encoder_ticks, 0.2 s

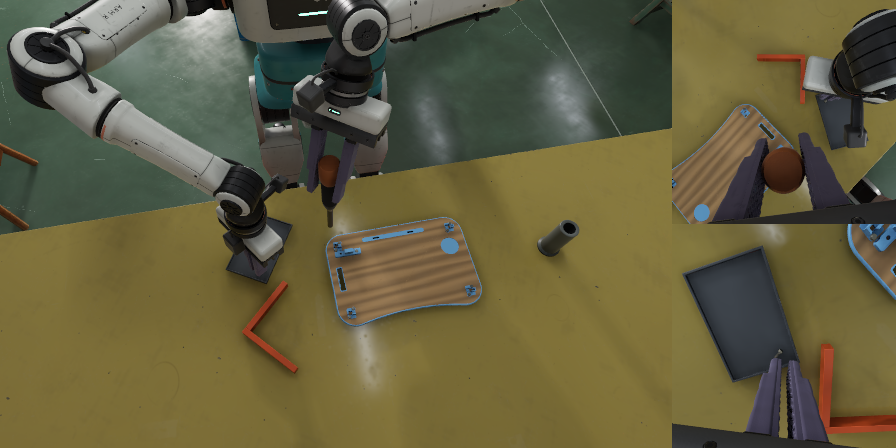R joints 106 35 -125 101 -88 64 -62, 483 -199 53, 10 -7 -99, 82 58 4, 7. L joints 122 14 -100 97 -75 71 -132, 457 -51 280, 29 -21 -93, -58 -82 0, 34. Torso joints 314. Base. Camera 806 -93 871, -43 7 -90, 16 99 0
3258,2448,631,3201,1045,2779,1345,7,3434,2202,915,3155,1195,2852,546,34,314,0,0,2048

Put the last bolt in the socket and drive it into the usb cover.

3250,2429,612,3201,1011,2790,1357,9,3435,2202,916,3154,1196,2853,546,25,314,0,0,2048
